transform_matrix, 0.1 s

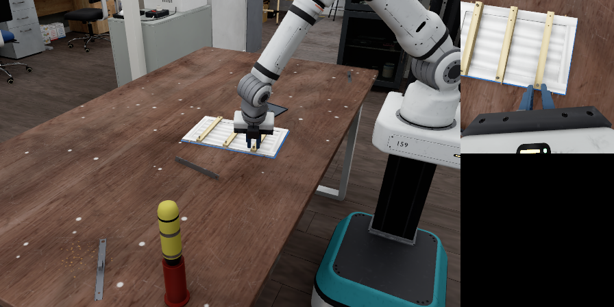R 316 -442 38, -37 -15 -92, -37 93 0, 15. Base. Camera 1252 -32 603, -76 -40 -51, -46 89 0
matrix: -0.854 -0.371 -0.366 0.316 -0.340 0.929 -0.148 -0.442 0.395 -0.002 -0.919 0.038; gripper: 0.015
base: 0.000 0.000 0.000

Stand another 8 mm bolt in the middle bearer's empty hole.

matrix: -0.854 -0.371 -0.366 0.316 -0.340 0.929 -0.147 -0.442 0.395 -0.001 -0.919 0.051
